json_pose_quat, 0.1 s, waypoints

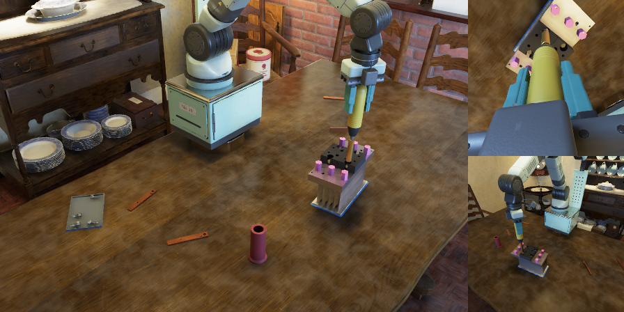R 524 -17 324, 0 0 -100, -55 -84 0, 36. Camera 1024 -1010 877, -57 61 -55, 73 68 0
{"arm": {"position": [0.524, -0.017, 0.324], "rotation": [0.001, -0.958, 0.287, 0.002], "gripper": 0.036}}

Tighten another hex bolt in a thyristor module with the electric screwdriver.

{"arm": {"position": [0.524, -0.017, 0.325], "rotation": [-0.001, -0.958, 0.287, 0.001], "gripper": 0.000}}
